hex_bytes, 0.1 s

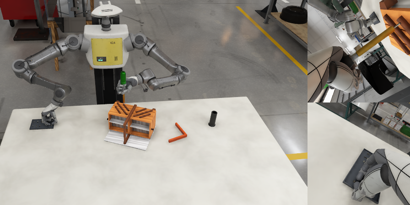R -607 1324 1472, 13 98 -18, -97 9 -21, 0, tips 18 40 122, 19 62 124, 7 46 78, -11 43 71. L -153 1042 1452, -30 5 -95, 95 -5 -31, 0, tips 22 -64 115, 22 -41 73, 6 -39 73, -10 -36 67. Base. Camera 1333, 3 60 80, 100 -5 0

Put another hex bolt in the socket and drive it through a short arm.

800800800800800800FFF80080080080080080080180C80E8008008008018097F8800800800FFF800800800800800800800800800800800800800800800
